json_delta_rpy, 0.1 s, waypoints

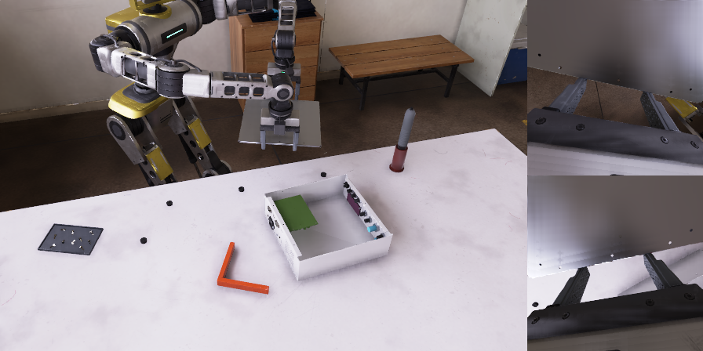R 563 -69 893, -4 6 -100, 87 49 -1, 84. L 424 178 893, 2 -5 -100, -87 -49 1, 84. Base. Camera 1130 -1013 1710, -42 63 -65, 83 55 0

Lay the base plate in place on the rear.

{"right": {"position": {"x": -6.2, "y": 12.2, "z": 2.1}, "rotation": {"roll": 2.1, "pitch": 0.9, "yaw": 0.8}}, "left": {"position": {"x": 6.0, "y": -8.4, "z": 3.9}, "rotation": {"roll": -1.9, "pitch": -1.6, "yaw": 0.4}}, "base": {"forward": 9.9, "left": 0.0, "turn_left": -1.0}}
